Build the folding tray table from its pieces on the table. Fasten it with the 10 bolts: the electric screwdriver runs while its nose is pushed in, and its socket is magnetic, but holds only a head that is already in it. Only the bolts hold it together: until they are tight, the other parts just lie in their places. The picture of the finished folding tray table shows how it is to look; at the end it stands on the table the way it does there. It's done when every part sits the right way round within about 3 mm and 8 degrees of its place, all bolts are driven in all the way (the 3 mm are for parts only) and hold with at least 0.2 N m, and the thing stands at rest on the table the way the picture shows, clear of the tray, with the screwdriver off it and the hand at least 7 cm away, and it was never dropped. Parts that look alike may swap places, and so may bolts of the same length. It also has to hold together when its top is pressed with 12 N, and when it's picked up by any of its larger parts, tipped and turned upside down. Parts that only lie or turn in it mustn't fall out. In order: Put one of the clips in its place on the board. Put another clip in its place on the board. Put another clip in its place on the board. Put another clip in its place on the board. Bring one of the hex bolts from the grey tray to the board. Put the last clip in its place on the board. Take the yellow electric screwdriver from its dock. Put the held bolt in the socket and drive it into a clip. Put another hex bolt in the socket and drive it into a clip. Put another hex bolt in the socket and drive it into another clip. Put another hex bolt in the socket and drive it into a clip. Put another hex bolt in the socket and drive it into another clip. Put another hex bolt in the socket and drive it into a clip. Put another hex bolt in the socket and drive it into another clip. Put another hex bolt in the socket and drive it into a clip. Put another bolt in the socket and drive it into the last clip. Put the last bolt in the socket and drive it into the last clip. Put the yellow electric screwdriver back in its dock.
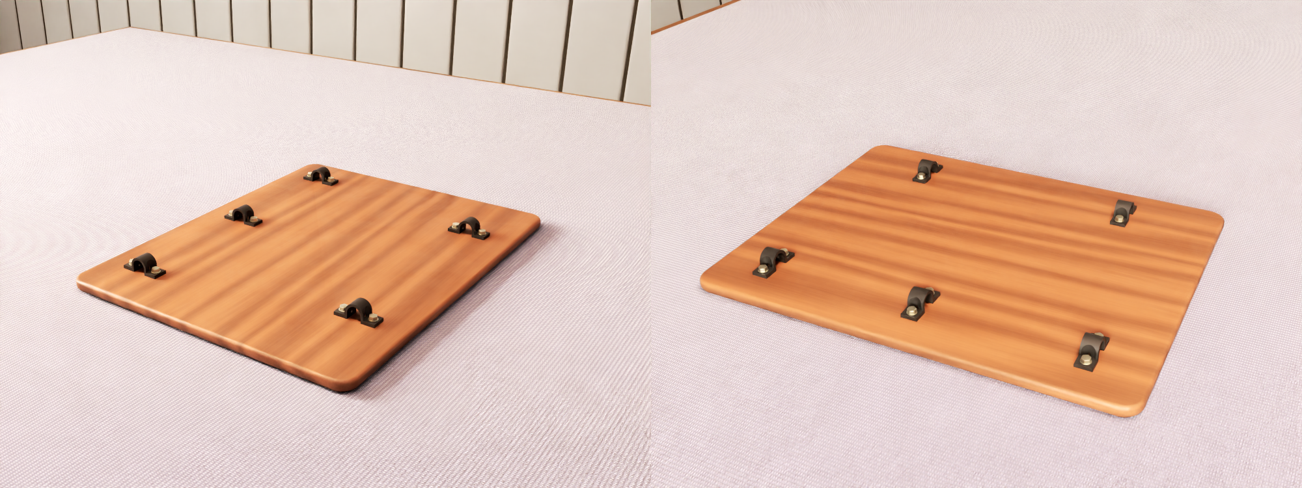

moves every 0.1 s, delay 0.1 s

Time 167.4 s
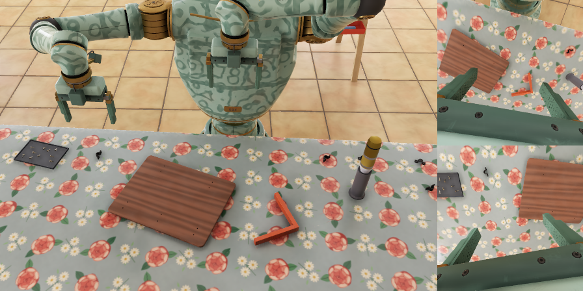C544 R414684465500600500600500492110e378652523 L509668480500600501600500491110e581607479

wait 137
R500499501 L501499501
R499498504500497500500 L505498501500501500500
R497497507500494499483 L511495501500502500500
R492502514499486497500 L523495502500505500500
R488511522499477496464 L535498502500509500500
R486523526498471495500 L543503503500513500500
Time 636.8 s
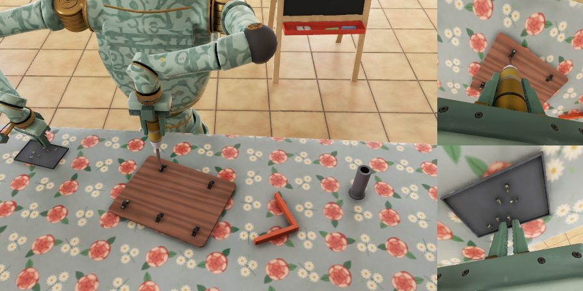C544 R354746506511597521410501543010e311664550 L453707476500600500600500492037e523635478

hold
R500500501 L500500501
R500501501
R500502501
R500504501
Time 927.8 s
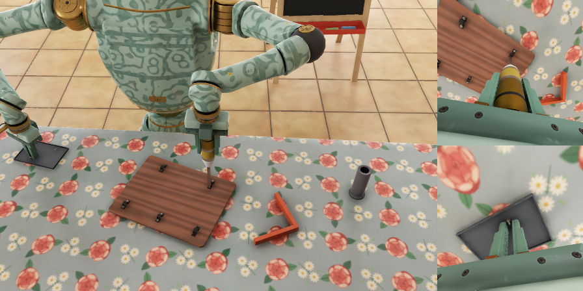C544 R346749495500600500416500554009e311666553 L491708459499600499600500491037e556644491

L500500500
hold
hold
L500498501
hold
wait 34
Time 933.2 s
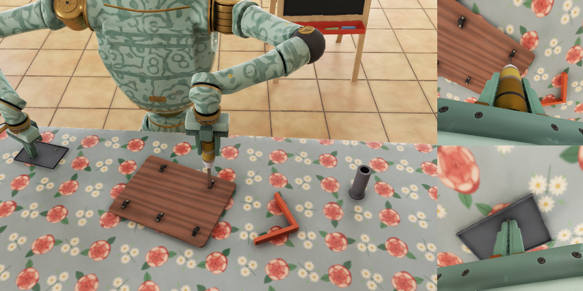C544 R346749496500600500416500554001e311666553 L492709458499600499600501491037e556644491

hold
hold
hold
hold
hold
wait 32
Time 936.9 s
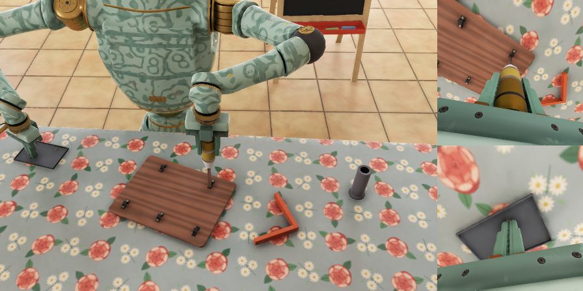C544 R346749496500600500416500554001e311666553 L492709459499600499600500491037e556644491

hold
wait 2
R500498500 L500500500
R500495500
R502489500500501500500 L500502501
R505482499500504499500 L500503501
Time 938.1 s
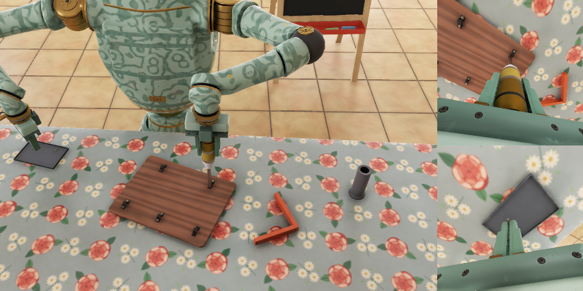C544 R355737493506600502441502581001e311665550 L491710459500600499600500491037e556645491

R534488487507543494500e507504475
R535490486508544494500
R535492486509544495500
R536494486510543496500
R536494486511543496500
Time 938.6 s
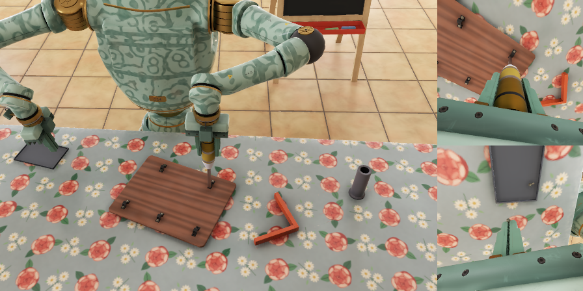C544 R371732486518598506509492599001e315668537 L491710458500600499600500491037e556645491

R535495487512543496500
R535496487512542496500
R536496487513542496500
R536497487515542497500
R535498487516542497500
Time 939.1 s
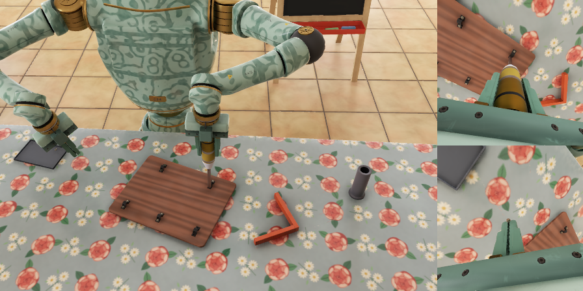C544 R390729478531595509575470560001e322670523 L491710459500600499600500491037e556645491

R535498486517541497500e516498477
R535499487518540497500
R535499487519540498500
R536499487520540498500
R536499486521539498500 L500500501
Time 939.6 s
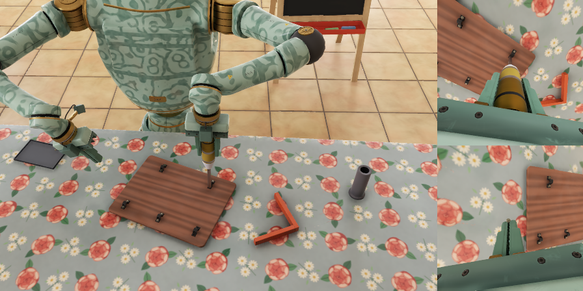C544 R411729470544589513588460473001e331670511 L491710458500600499600500491037e556645491

R536500486523538499500
R535502487523538499500
R535503488523536500500 L500500500
R535504487521532500500
R535506487517525500500
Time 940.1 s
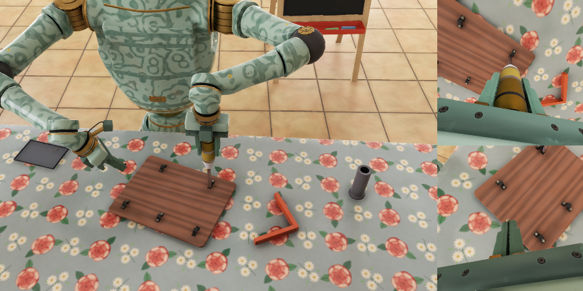C544 R430729463555582516546486412001e343671500 L491710458500600499600500491037e556645491

R534508489511516499500
R531512490506509499500
R527517492502504500500
R522520494
R514522497
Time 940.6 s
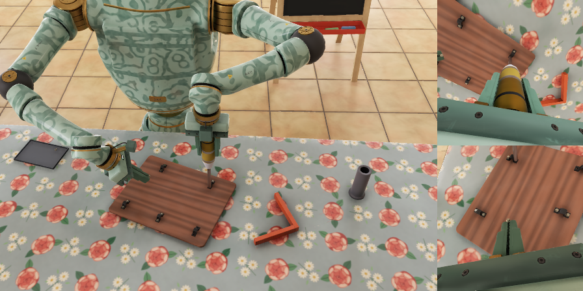C544 R447736457559579516526501403001e358675493 L491710458500600499600500491037e556645491

R507522499
R502518500
R499513501
R499508501
R500506500
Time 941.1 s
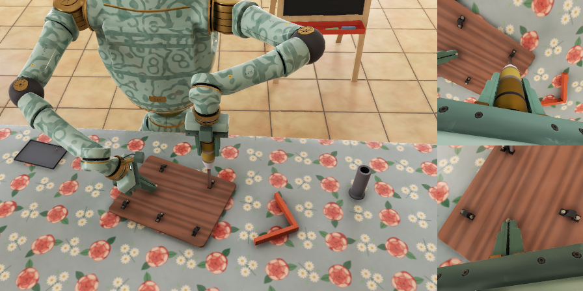C544 R450745456559579516526500403001e364681493 L491710458500600499600500491037e556645491

hold
R500503501
hold
hold
hold
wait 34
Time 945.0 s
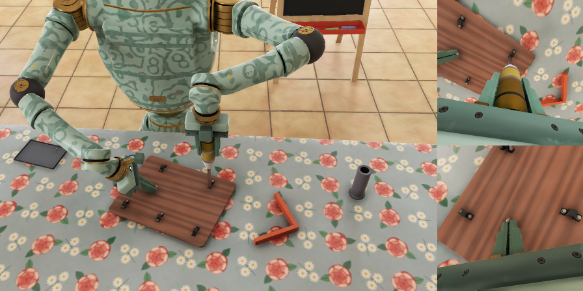C544 R450746456559579515526500403001e364682493 L491710459500600499600500491037e556645491

hold
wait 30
L500501500
L500503500
hold
L500503500
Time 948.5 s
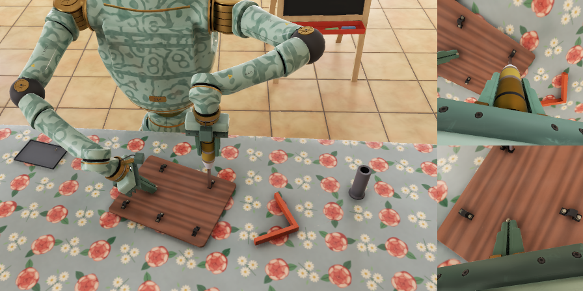C544 R450746456559579515526500403001e364682493 L492710459500600499600500491037e556645491

hold
hold
hold
hold
hold
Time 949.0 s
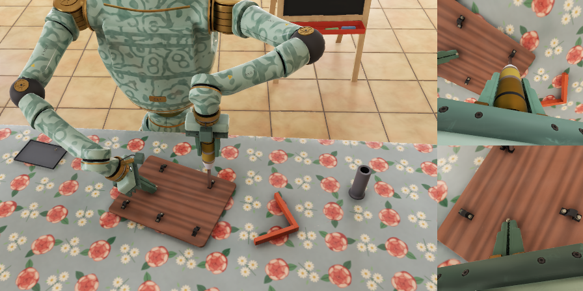C544 R450746456559579515526500403001e364682493 L491711459500600499600500491037e556645491

hold
hold
L500502500
hold
hold
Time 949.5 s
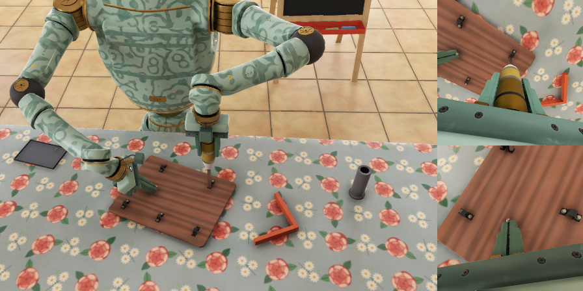C544 R450746456559579515526500403001e364682493 L491711459500600499600500491037e556645491

L500502500
hold
hold
hold
L500502501
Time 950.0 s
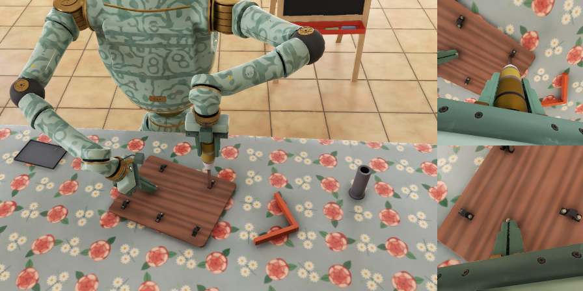C544 R450746456559579515526500403001e364682493 L491711459500600499600500491037e556645491

hold
L500502500
hold
hold
hold
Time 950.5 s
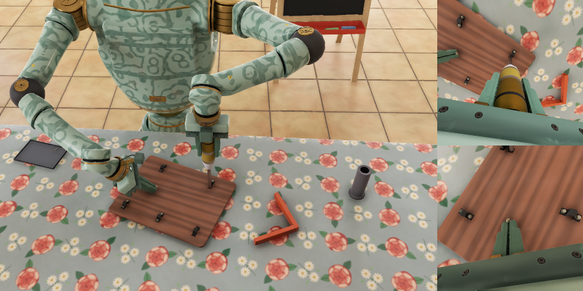C544 R450746456559579515526500403001e364682493 L492711459500600499600500492037e556645491

L500502500500500500500
hold
hold
hold
hold
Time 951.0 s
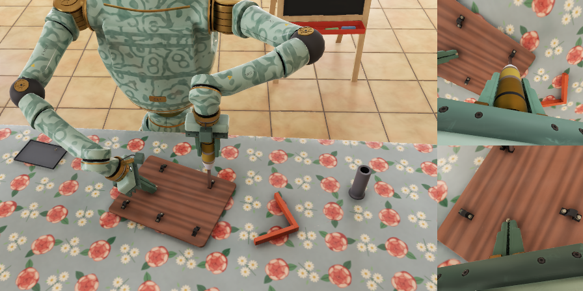C544 R450746456559579515526500403001e364682493 L491711459500600499600500491037e556645491

hold
hold
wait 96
L500501500
L500499500
L500496500
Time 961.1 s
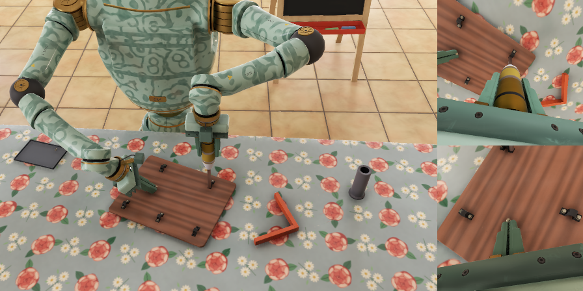C544 R450746456559579515526500403001e364682493 L491711459500600499600500491037e556645491

L500492500
L501489501
L501486503
L502490507
L504494510
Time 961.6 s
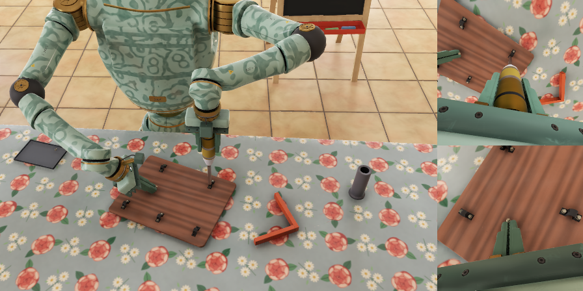C544 R450746456559579515526500403001e364682493 L492707459500600499600500491037e556643492

L505499511
L504503509
L503504506
L501503503
L500502501
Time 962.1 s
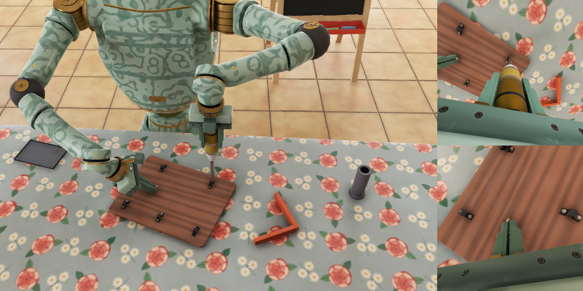C544 R450746456559579516526500403001e364682493 L494707464500600499600500491037e559643494

hold
hold
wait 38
L500500500
L500501501
hold
